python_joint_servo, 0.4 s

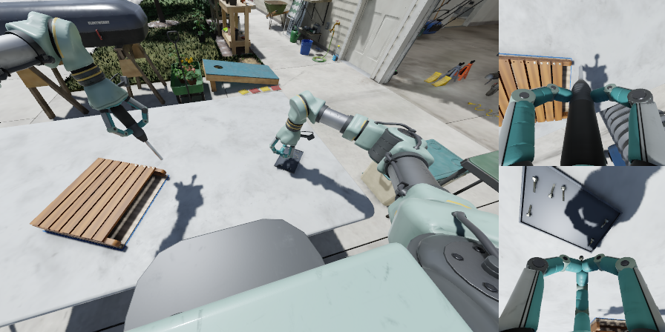R joints 67 47 -69 87 -132 102 51, 553 -281 821, 6 16 -98, -71 70 7, 0, tips 0 -7 133, 7 4 133, -6 4 133. L joints 109 27 -113 57 -91 108 -90, 606 220 1015, -11 -18 -98, 18 -97 16, 28, tips 0 22 132, 20 -12 133, -18 -11 132. Torso joints 323. Base. Head -15 50. Camera 101 -21 1352, 61 -16 -77, -26 -97 0
right.servo_j([1.164, 0.815, -1.196, 1.521, -2.308, 1.773, 0.882])
right.gripper.move(0.000)
right.move_thumb(0.000, -0.007, 0.133)
right.move_index(0.007, 0.004, 0.133)
right.move_middle(-0.006, 0.004, 0.133)
left.servo_j([1.904, 0.474, -1.972, 0.986, -1.585, 1.893, -1.568])
left.gripper.move(0.028)
left.move_thumb(0.000, 0.022, 0.132)
left.move_index(0.020, -0.012, 0.133)
left.move_middle(-0.018, -0.011, 0.132)
torso.move(0.323)
base.move(0.000, 0.000, 0.000)
head.move(-0.262, 0.881)

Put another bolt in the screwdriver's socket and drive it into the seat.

right.servo_j([1.086, 0.863, -1.123, 1.624, -2.138, 1.565, 0.479])
right.move_thumb(0.000, -0.004, 0.130)
right.move_index(0.002, 0.001, 0.130)
right.move_middle(-0.002, 0.001, 0.130)
left.servo_j([1.872, 0.493, -1.803, 1.215, -1.472, 1.782, -1.289])
left.gripper.move(0.013)
left.move_thumb(0.000, 0.005, 0.119)
left.move_index(-0.002, 0.003, 0.114)
left.move_middle(-0.001, -0.001, 0.121)
head.move(-0.260, 0.881)
